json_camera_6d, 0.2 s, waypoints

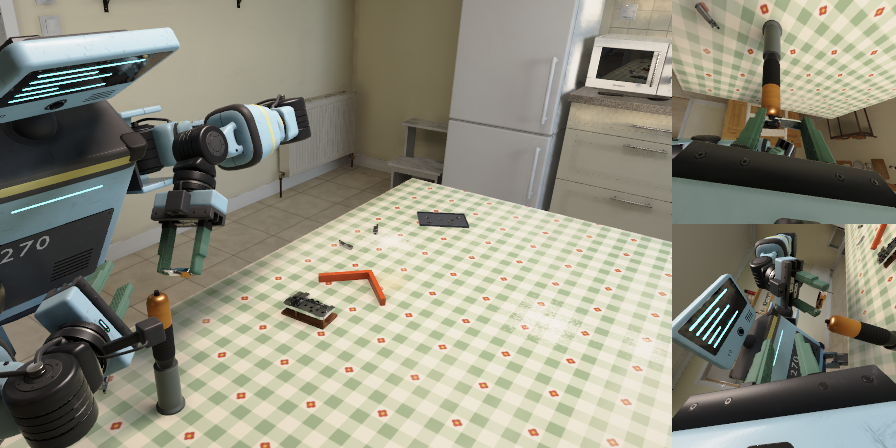R -293 76 715, -7 -47 88, 45 77 45, 30. L -247 67 858, -8 95 -31, 95 -3 -31, 49. Base. Camera 1429, 3 -91 -41
{"right": {"position": [-0.293, 0.076, 0.715], "rotation": [0.892, -0.425, -0.155, 0.447, 0.773, 0.450], "gripper": 0.030}, "left": {"position": [-0.247, 0.067, 0.858], "rotation": [0.304, 0.321, 0.897, 0.949, -0.026, -0.313], "gripper": 0.049}, "base": [0.000, 0.000, 0.000]}

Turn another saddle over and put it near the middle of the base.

{"right": {"position": [-0.293, 0.076, 0.716], "rotation": [0.892, -0.425, -0.155, 0.447, 0.773, 0.451], "gripper": 0.030}, "left": {"position": [-0.231, 0.072, 0.880], "rotation": [0.185, 0.249, 0.951, 0.976, 0.069, -0.208], "gripper": 0.042}, "base": [0.000, 0.000, 0.000]}
